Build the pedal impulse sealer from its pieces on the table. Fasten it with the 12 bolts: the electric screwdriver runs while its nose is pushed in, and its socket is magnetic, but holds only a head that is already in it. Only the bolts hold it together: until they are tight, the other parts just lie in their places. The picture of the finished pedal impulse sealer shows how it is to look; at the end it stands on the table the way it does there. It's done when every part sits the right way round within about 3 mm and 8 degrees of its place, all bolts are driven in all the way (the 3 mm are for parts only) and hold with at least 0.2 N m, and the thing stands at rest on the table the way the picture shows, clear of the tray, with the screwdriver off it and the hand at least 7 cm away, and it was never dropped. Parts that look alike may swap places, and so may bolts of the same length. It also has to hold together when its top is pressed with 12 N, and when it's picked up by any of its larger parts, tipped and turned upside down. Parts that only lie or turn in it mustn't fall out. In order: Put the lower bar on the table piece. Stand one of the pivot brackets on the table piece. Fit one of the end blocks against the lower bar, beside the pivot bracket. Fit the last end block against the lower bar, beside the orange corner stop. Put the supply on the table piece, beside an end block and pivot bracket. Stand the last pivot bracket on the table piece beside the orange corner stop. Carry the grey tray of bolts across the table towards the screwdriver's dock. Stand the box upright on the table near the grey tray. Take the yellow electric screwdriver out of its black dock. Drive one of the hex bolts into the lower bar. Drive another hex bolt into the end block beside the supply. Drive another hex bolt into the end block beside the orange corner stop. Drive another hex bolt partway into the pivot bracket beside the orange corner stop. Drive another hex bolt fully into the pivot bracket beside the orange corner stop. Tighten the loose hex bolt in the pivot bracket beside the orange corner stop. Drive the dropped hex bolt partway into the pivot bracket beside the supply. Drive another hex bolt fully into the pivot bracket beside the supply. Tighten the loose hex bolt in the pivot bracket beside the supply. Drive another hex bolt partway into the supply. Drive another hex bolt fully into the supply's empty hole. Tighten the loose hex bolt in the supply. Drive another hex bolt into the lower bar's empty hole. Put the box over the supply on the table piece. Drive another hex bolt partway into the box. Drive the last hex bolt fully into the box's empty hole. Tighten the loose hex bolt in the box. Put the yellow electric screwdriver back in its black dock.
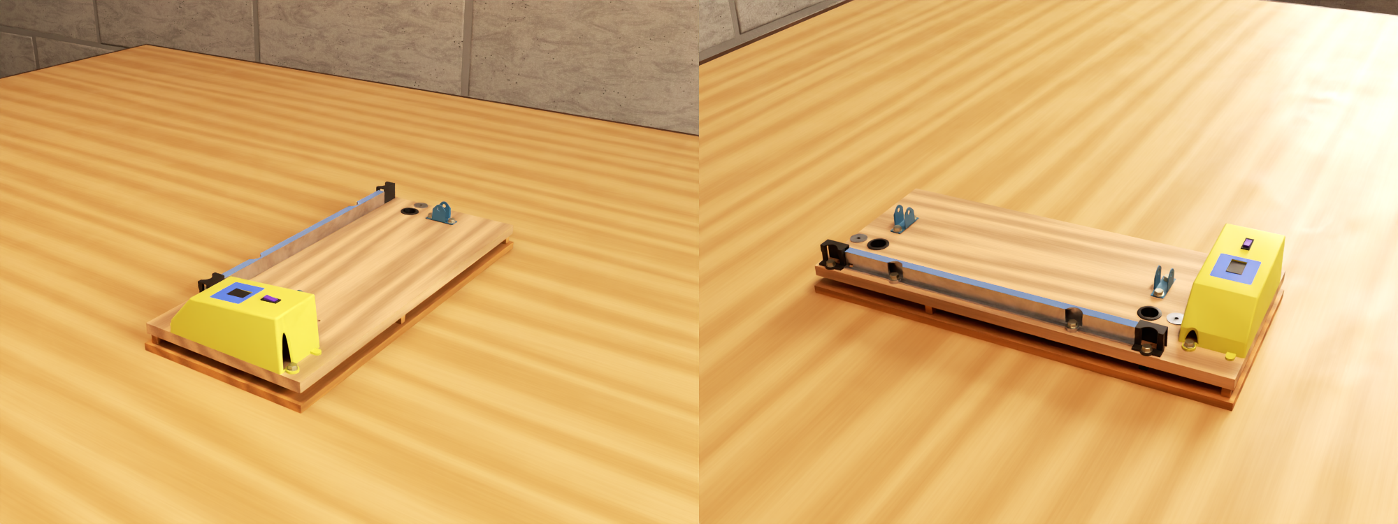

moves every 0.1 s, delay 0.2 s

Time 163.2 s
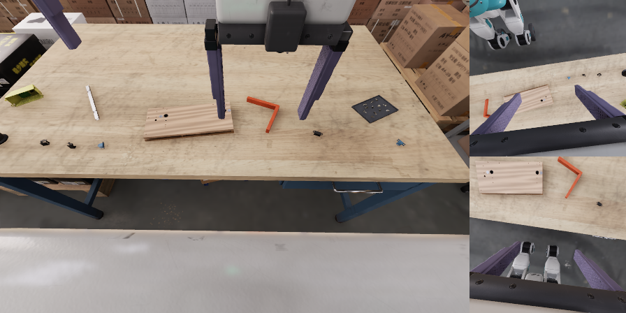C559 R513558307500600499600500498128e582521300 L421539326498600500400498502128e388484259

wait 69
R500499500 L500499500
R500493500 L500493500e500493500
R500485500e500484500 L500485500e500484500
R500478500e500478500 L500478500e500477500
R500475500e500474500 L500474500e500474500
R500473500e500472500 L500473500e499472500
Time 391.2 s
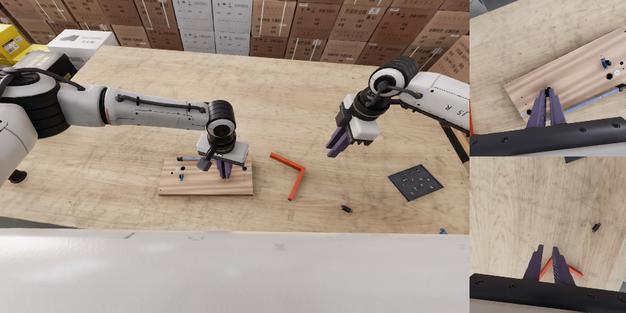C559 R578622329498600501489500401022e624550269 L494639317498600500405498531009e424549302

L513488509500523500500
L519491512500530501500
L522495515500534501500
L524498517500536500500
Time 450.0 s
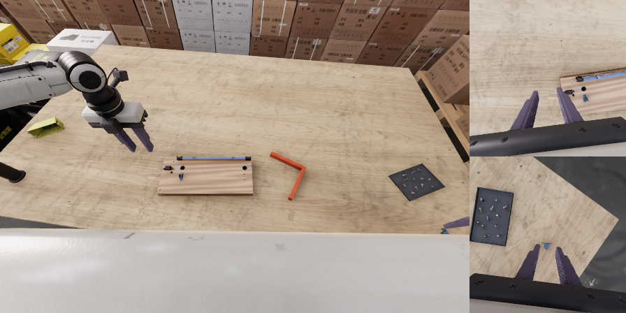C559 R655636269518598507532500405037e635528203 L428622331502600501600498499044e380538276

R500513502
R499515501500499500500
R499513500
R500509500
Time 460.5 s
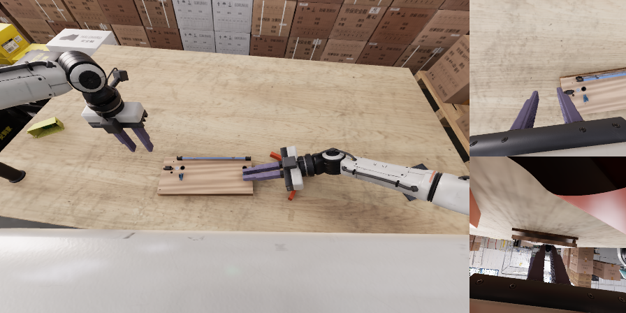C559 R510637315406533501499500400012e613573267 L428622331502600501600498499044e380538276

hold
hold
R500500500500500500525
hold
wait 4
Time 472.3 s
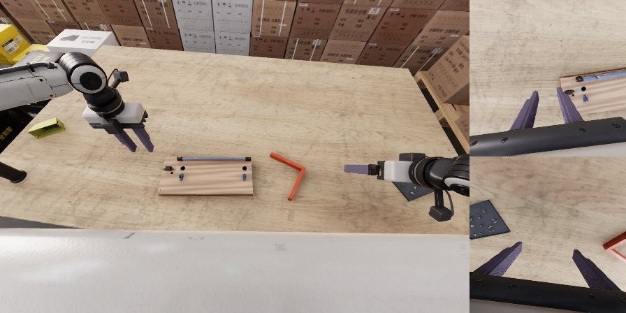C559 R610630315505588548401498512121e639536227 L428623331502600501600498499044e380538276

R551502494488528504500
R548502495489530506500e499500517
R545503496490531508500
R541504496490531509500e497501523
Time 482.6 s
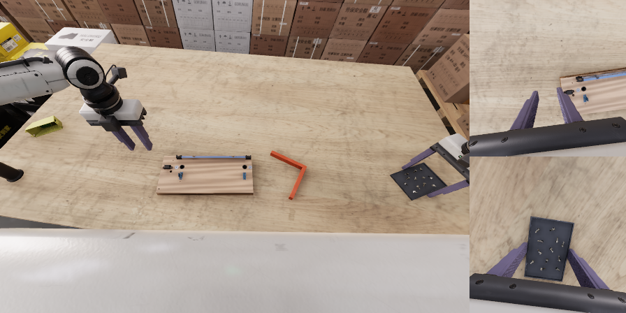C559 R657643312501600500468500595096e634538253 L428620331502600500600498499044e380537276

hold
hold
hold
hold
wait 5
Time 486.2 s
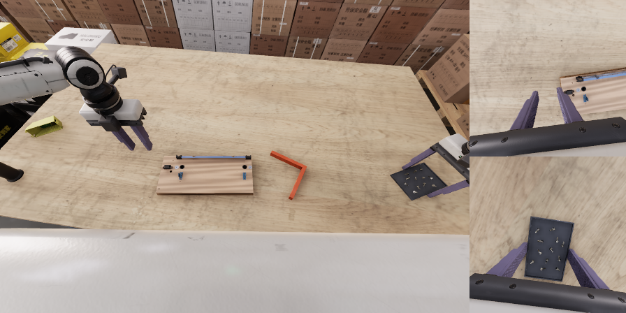C559 R657643312501600500468500595096e634538253 L428620331502600500600498499044e380537276

hold
R499499501
R499497500
R499492500
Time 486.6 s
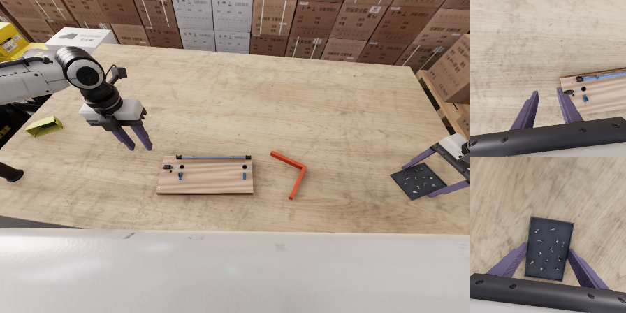C559 R657643312501600500468500595096e634538253 L428620331502600500600498499044e380537276

R500485500
R501474501
R501469501
R500469501
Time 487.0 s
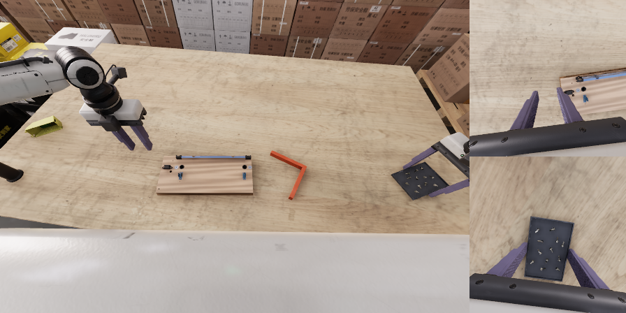C559 R657641312501600500468501595096e634537251 L428620331502600500600498499044e379537276

R500471500
R499476500
R499483500
R500489501
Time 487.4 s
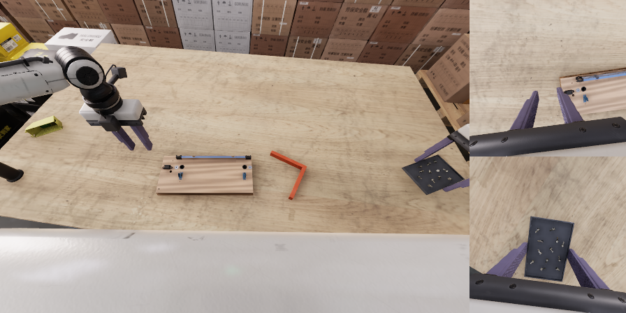C559 R657628312501600500468500595096e636534246 L428620331502600500600498499044e379537276

hold
hold
hold
hold
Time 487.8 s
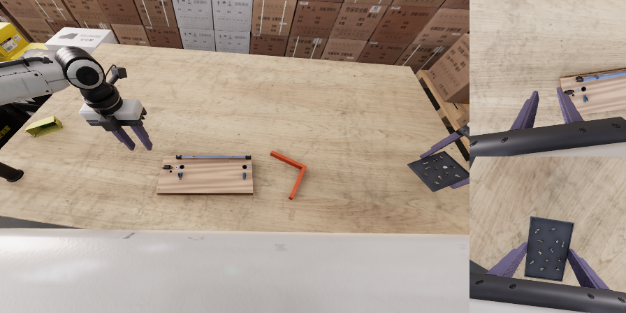C559 R657624312501600500468500595096e636533245 L428620331502600500600498499044e379537276

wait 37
B499500501
R497497502 L497500498 B495500507
R493496509500498500500 L492500494500498500500 B487500519
R486495519501496500500e495496519 L485500490500496500500 B478499532
R481495525501495499500 L479500486500495499500 B470499543
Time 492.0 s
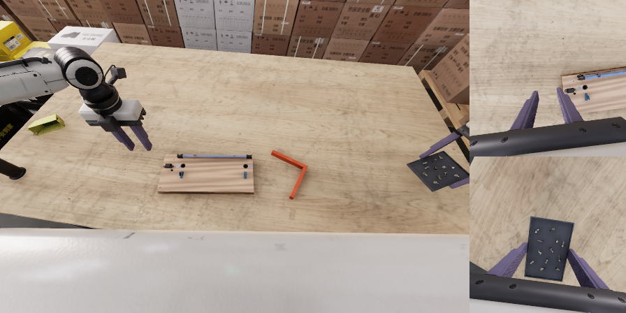C559 R656625313500600500468501595096e636533244 L427620330502600500600498499044e379537277

R480496525500495499500 L479500485500495499500 B464498553
R481496523500495500500 L480500486500496500500 B458498561
R483496521501496500500 L483499488501496500500 B454497568
R486496515501497499500 L486499489501497500500 B451497572
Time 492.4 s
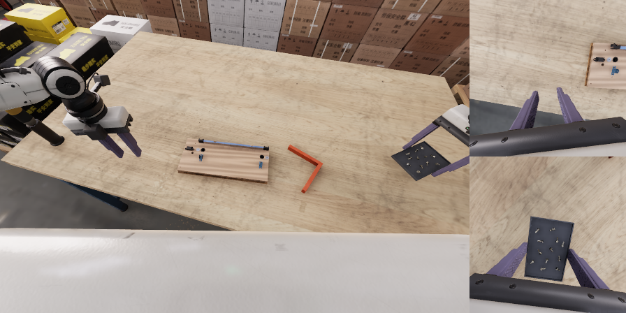C559 R649626324501600499461501592096e634533253 L419621325502600500600498507044e376537274

R489495512501498500500 L490499491500498500500 B450497574
R493496507500499500500 L494500495 B450497573
R498497503 B451496571
R503497497 L502500501 B454497566
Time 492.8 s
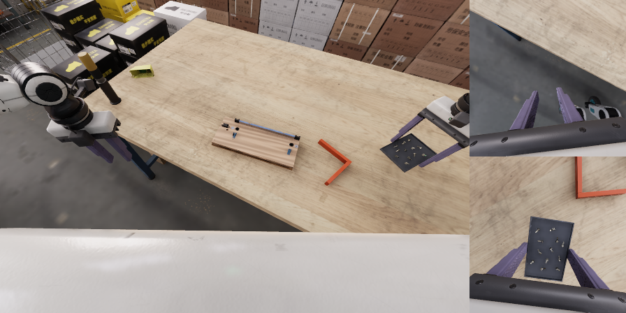C559 R643626331501600500457500590096e632534260 L413621321502600501599497511044e372537269

R507497493501501500500 L506499503 B460498559
R510497489501502500500 L509500507500502501500 B466498551
R514497485500503500500 L512501510500503501500 B472498541
R516498481500504501500 L516500511500504500500 B480499530
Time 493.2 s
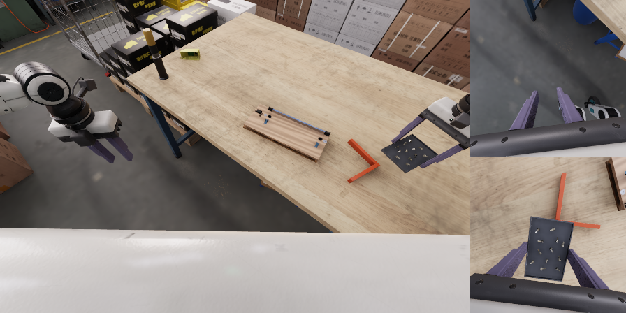C559 R645626329501600501458500591096e632534260 L415621322502600501599498510044e372537267

R518497477500505501500 L518500513499505500500 B488500518
R518498475500505500500 L519500515499505500500
R517498475500505500500 L519500514500505500500
R514497480500504500500 L515500510500504500500
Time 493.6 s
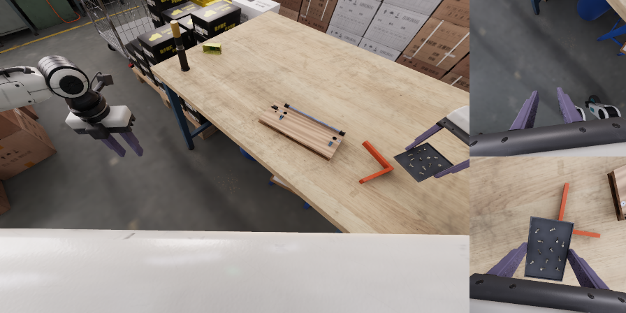C559 R652626320501600501464500593096e634534253 L422621327502600500600498504044e375538270

R507496489 L508500505
R501496496
R500496498 L501500500
R500497499
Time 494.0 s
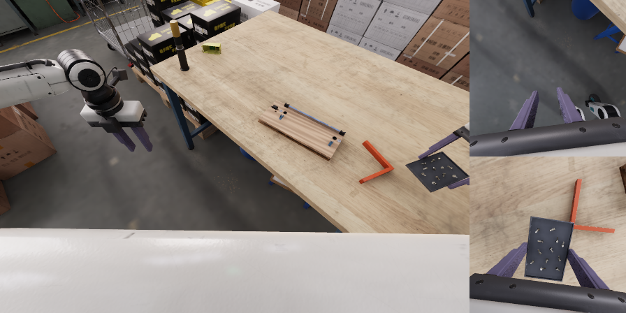C559 R657626313501600501468500595096e636534245 L427621331502600500600498499044e379538276

hold
hold
hold
hold
B501500501
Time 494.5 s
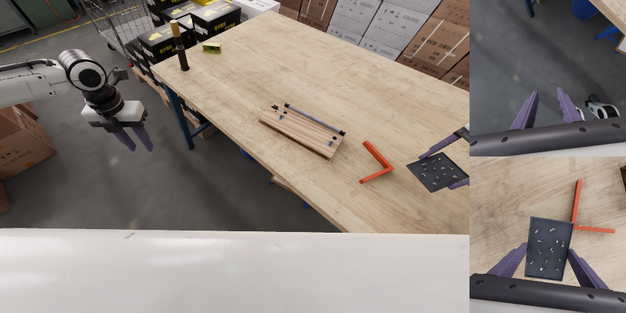C559 R657626312501600500468500595096e637534244 L428621331502600500600498499044e380538276

R498496502 L498500499 B507500507
R494496509500498500500 L493500496500498500500 B517500517
R488497519500496500500 L487501493500497500500 B528501528
R484497525500496500500 L483502490500496500500 B539501538
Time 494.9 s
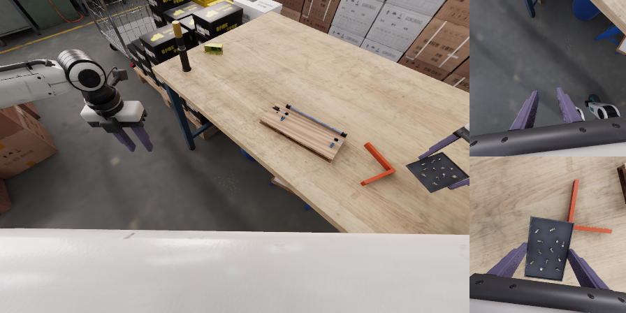C559 R657626313500600501468499595096e636534243 L427621331502600500600498499044e380538277

R483496525500496499500 L483502489499496499500 B548502547
R485496523500496499500 L485501489499496499500 B555503554
R487497519500496500500 L487501490500496500500 B560503559
R489497514500497500500 L489501492500497500500 B563503562
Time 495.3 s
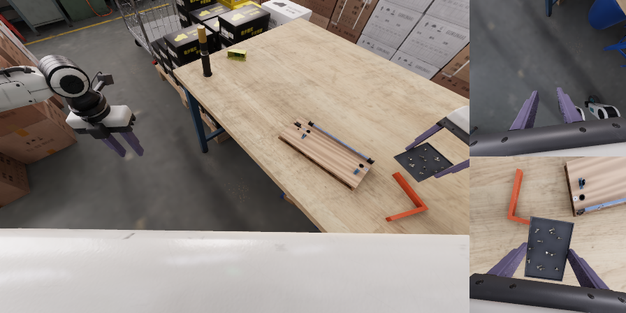C559 R650626323500600501462500592096e635535247 L420621326502600500600498506044e376538270

R493497510 L492500494500498500500 B563504563
R495496506500499499500 L495500496 B562504563
R497495501 B560504560
R501495496501500500500 L501500501 B556503555
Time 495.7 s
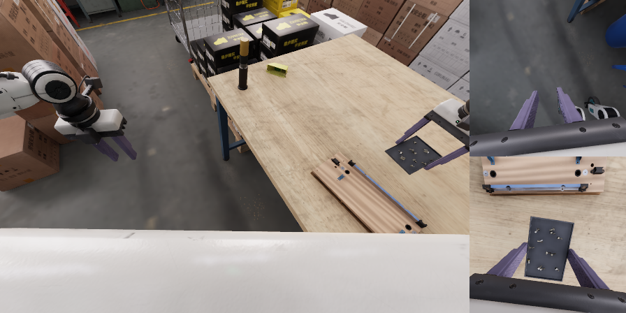C559 R647626328500600500458500591096e632535252 L416621322502600501600498510044e373538264

R506496491501502500500 L505499504499501500500 B549502548
R509496487500503500500 L508499506500503500500 B540502540
R511496482500503500500 L510499507501503500500 B530501531
R513496479501504500500 L513499509500503500500 B519500520
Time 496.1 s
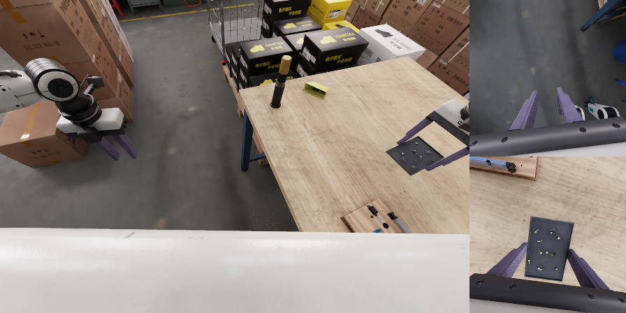C559 R648626326501600500460500591096e633535252 L418621323502600500600498508044e373538265

R516496476501504500500 L516499511500504500500 B508500509
R516497474500504500500 L517499511501505500500
R512496478500504500500 L514499508501504500500
R507496487 L509499505500502500500
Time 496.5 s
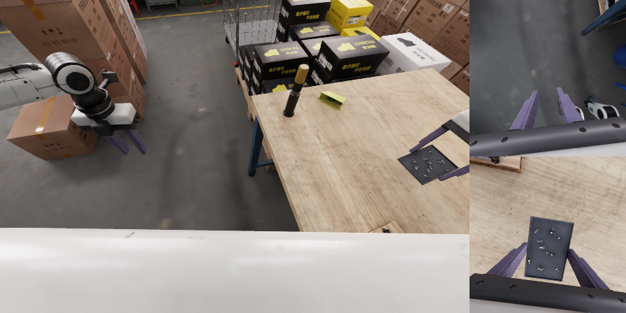C559 R654626317501600500465500594096e635535249 L424621328502600499600498503044e376538272

R503497496500501500500 L503500503500501500500
R501497498 L501500502
L500500500
hold
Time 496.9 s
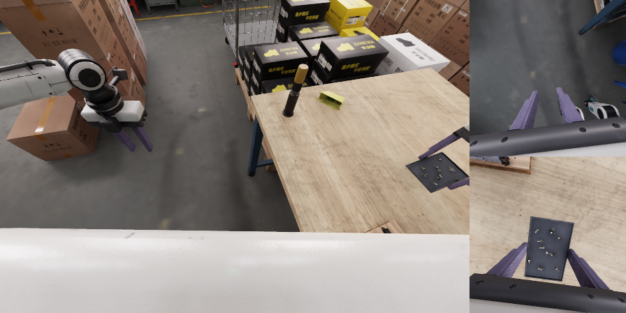C559 R657626312501600500468500595096e636535244 L428621331502600500600498499044e379539276

R499496501
hold
R500497500
R500497499
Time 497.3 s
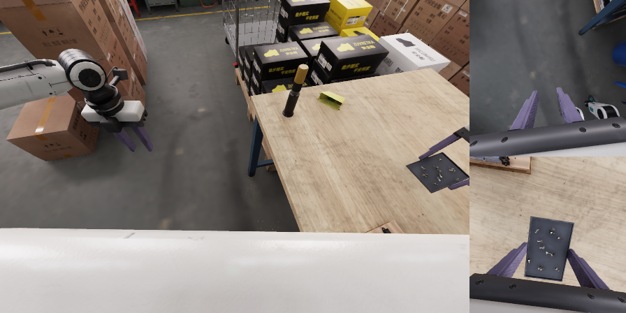C559 R657626312501600500468500595096e637535244 L428621331502600500600498499044e380539276

hold
hold
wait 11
R499494500
R499491500
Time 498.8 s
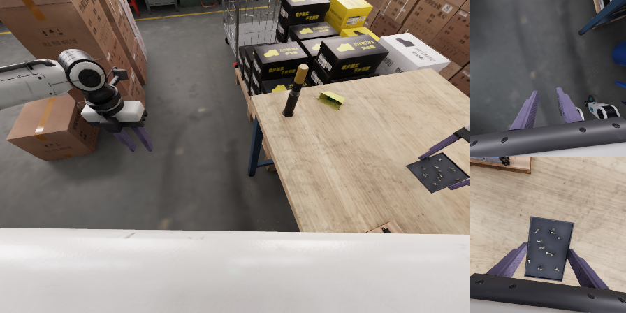C559 R657626312501600500468500595096e637535244 L428621331502600500600498499044e379539276

R496488501500501500500
R490487502500503500500
R480490505500505500500
R470497507500506500500
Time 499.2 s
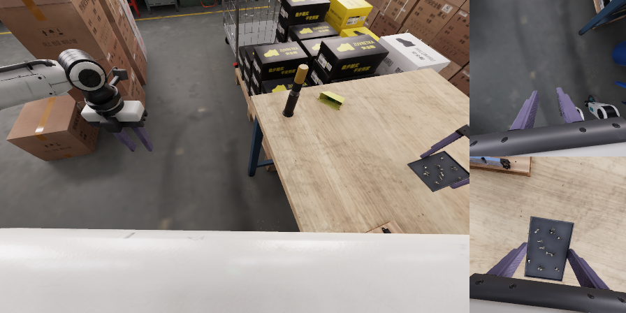C559 R656623312501600500469500595096e637534243 L428621331502600500600498499044e379539276

R462502509500506500500
R460505510500506500500
R459505510500506501500
R460505509500506501500
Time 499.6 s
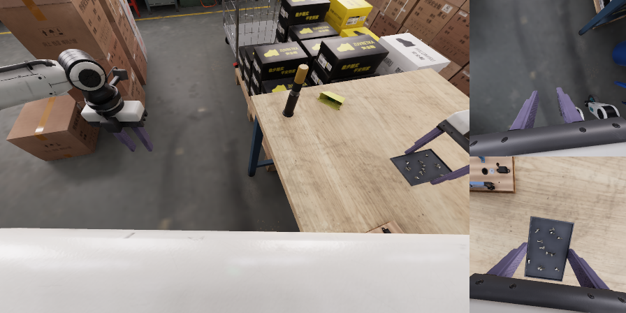C559 R642624316501600500478500598096e637534244 L428621331502600500600498499044e380539276

R460504510500506501500
R460503510500506500500e494499518
R460502510500505500500
R460501510500505500500
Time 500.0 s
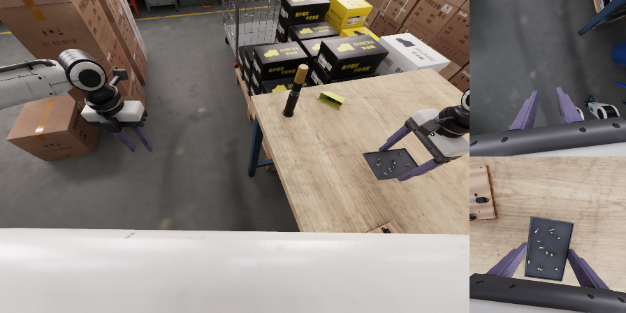C559 R625627320501600500488500599096e635535250 L428621331502600500600498499044e380539276

R460500510500506500500
R459498510500506501500e490499521
R459499509500506501500 Le500503500
R460503509500506500500e487501523
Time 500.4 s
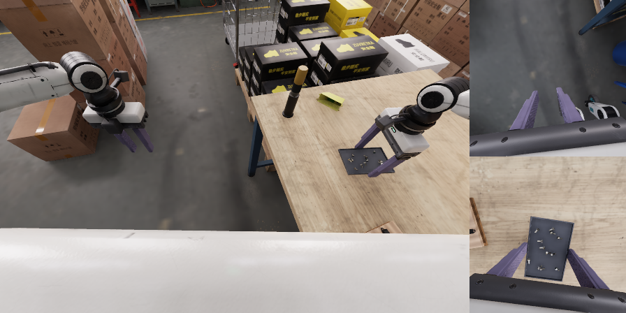C559 R607630325501600499497501600096e632537258 L428622331502600500600498499044e380540276

R464509508500506500500
R469513509501506501500
R478519504500505500500
R487518503500503500500
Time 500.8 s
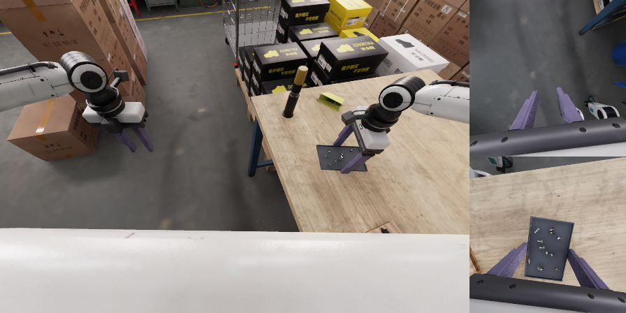C559 R590634329501600499507501600096e626538269 L428622331502600500600498499044e380540276

R494514501e493505508
R498509500
R500503500
hold
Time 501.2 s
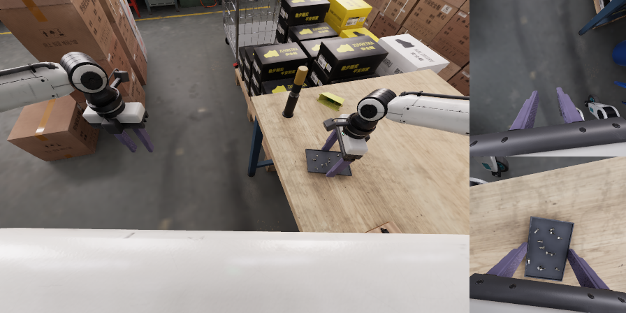C559 R585643330501600499511501599096e621543274 L428623331502600500600498499044e380540276

hold
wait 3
R499498500
hold
R500499500
